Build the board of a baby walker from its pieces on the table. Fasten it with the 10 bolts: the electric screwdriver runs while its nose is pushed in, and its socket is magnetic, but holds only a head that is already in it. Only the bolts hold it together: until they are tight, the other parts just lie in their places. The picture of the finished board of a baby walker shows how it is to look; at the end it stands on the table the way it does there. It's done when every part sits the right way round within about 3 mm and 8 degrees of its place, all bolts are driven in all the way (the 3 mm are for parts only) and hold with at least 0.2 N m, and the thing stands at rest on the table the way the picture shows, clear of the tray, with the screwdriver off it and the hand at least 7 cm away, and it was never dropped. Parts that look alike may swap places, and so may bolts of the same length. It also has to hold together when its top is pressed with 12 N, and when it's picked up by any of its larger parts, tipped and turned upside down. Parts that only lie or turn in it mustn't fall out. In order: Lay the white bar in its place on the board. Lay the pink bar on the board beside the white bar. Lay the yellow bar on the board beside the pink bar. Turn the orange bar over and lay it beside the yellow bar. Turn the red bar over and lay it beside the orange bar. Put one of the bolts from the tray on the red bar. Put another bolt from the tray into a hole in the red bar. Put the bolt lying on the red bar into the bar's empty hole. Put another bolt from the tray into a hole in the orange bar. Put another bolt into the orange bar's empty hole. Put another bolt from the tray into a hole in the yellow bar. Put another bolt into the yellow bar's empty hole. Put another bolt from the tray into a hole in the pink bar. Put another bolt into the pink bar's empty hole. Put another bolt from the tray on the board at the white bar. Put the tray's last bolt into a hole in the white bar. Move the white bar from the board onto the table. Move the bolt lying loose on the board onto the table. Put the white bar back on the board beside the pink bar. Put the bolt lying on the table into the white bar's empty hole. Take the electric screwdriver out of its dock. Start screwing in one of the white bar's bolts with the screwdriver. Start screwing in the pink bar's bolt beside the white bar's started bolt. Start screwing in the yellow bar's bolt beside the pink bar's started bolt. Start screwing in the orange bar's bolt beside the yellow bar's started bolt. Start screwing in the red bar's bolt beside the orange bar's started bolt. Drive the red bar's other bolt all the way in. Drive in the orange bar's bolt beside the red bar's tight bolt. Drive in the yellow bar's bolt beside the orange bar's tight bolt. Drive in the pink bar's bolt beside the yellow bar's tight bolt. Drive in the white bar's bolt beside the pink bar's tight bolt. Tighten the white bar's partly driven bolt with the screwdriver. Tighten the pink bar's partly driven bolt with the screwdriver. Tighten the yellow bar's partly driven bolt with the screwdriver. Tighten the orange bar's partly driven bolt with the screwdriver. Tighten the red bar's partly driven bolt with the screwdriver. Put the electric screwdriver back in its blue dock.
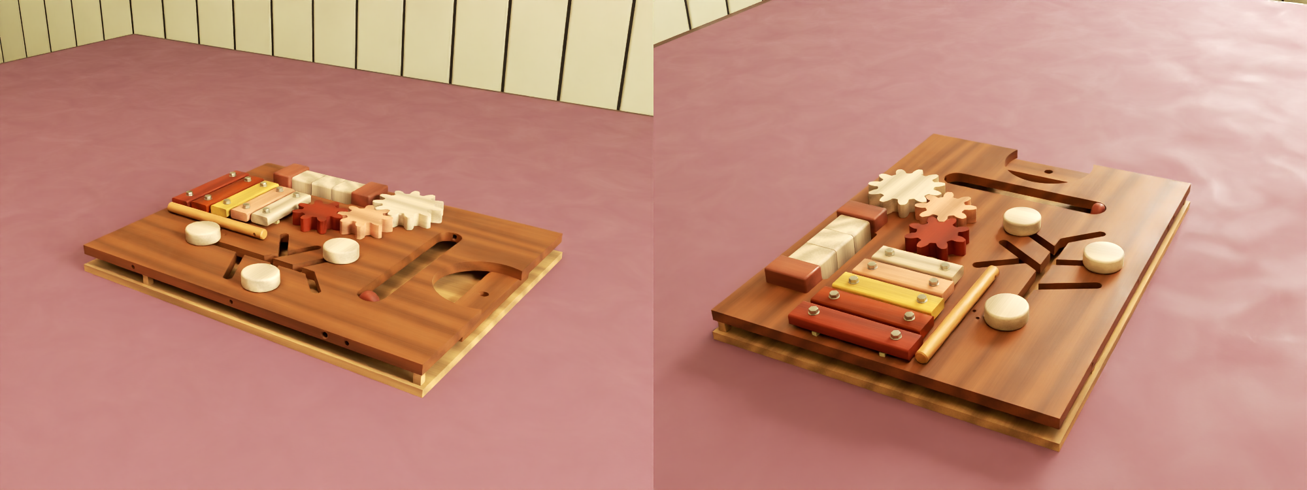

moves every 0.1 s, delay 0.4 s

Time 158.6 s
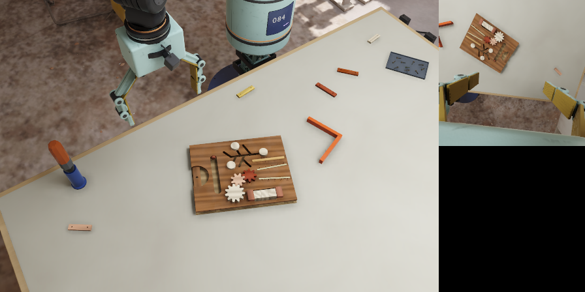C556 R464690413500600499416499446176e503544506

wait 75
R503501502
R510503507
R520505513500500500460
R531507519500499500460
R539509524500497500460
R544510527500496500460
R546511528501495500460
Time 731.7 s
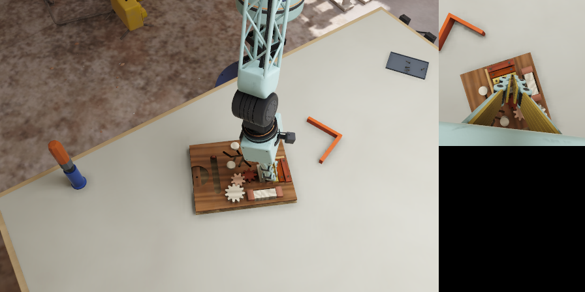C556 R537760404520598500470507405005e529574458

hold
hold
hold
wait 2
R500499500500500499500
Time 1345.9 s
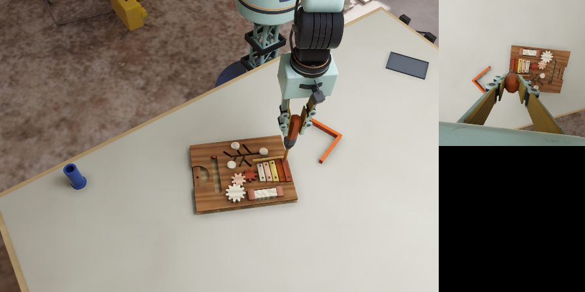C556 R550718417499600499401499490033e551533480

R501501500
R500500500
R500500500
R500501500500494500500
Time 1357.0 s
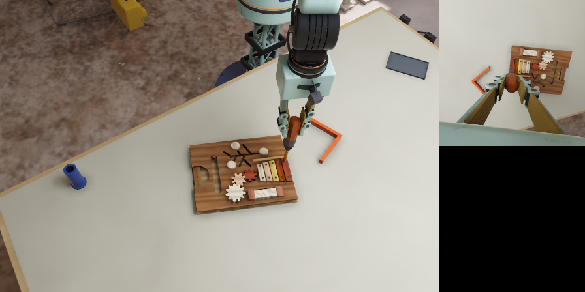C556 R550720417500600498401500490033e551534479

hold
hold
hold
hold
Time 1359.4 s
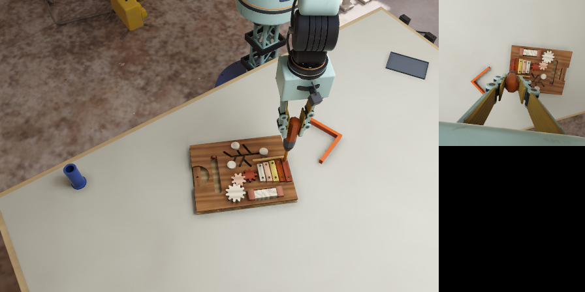C556 R550721417500600498401500490033e551535479

R500505500
R499503500
hold
hold
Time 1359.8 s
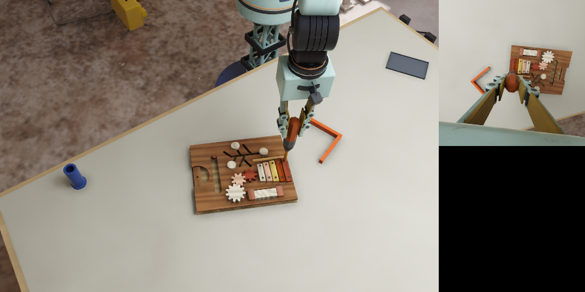C556 R550721417500600498401500490033e551535479

R500503501
hold
R500503500
R500503500
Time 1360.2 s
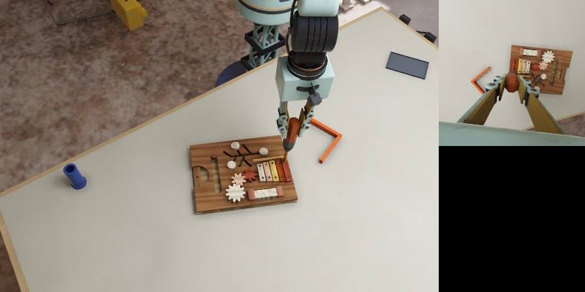C556 R550721417501600498400500490032e551535479

hold
hold
R500503500
hold
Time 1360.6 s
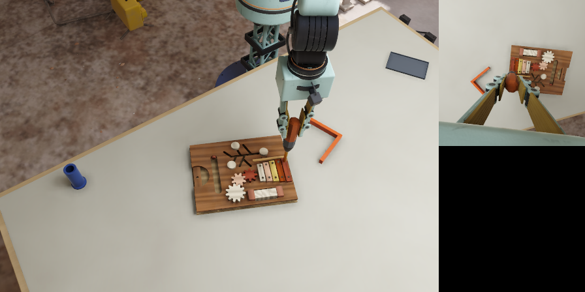C556 R550721417500600498401500490033e551535479

R500503500
hold
hold
hold
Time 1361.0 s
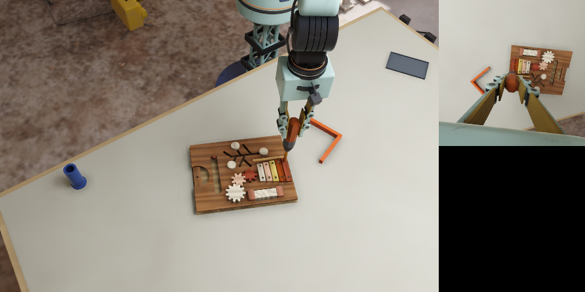C556 R550721417500600498401500490033e551535479

hold
hold
hold
hold
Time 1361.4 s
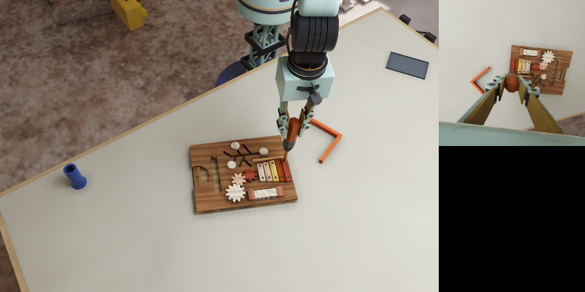C556 R550721417500600498401500490033e551535479

hold
hold
hold
hold
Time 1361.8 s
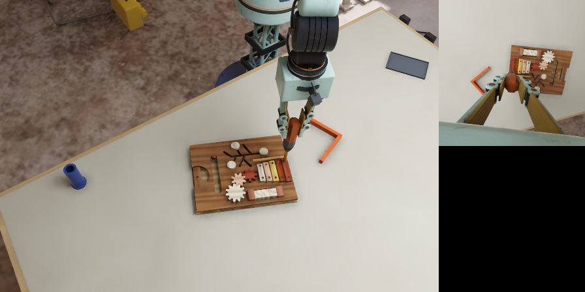C556 R550721417500600498401500490033e551535478

R500502500
hold
R500503500
hold
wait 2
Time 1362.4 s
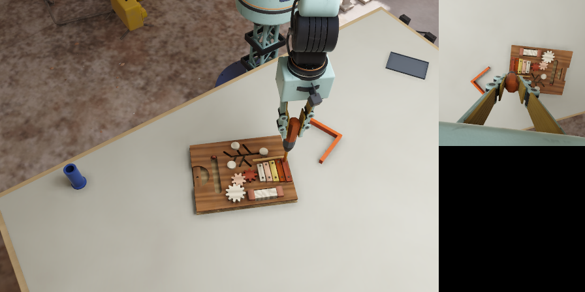C556 R550721417500600498401500490033e551535478

hold
hold
hold
hold
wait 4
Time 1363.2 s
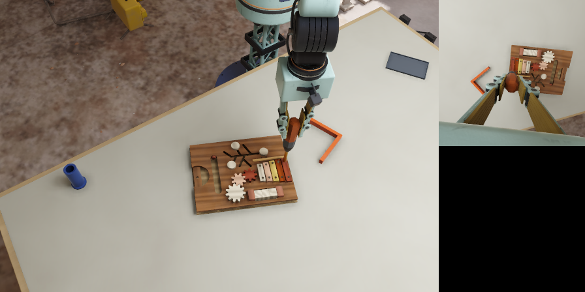C556 R550721417500600498401500490033e551535478

hold
hold
hold
hold
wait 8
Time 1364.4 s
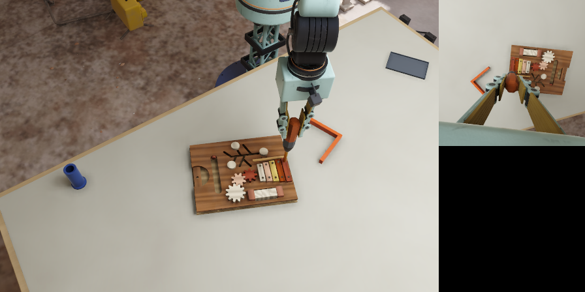C556 R550721417500600498401500490033e551535478

hold
hold
hold
hold
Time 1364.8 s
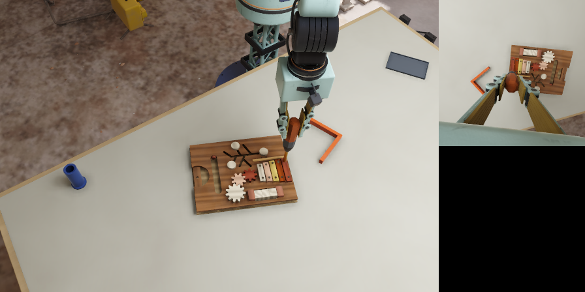C556 R550721417500600498401500490033e551535478

R500502500
R500498500
R500492501
R498488500
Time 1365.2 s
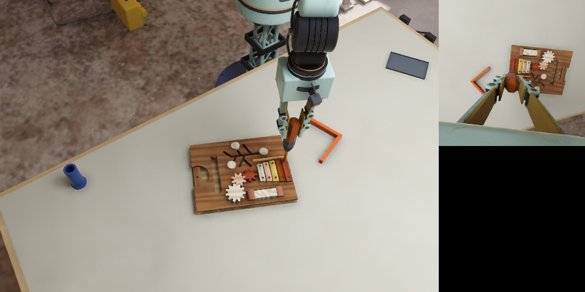C556 R550721417500600498401500490033e551535478

R494487498
R491489496
R490496495
R491499496
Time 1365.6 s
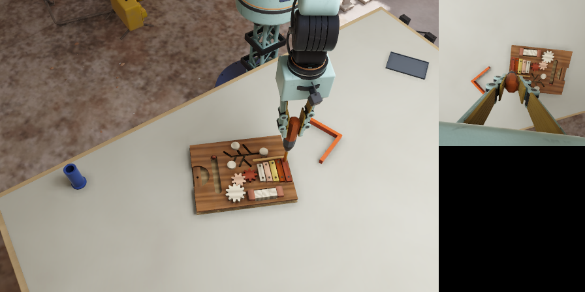C556 R550720417500600498401500490033e551534479

R494501498
hold
hold
R500498500500500501500
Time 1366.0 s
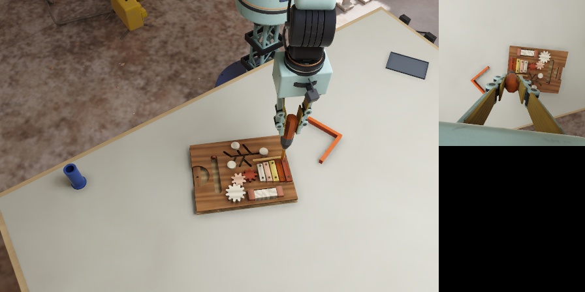C556 R547717416500600499401500490033e549533481

hold
R500499500
hold
hold
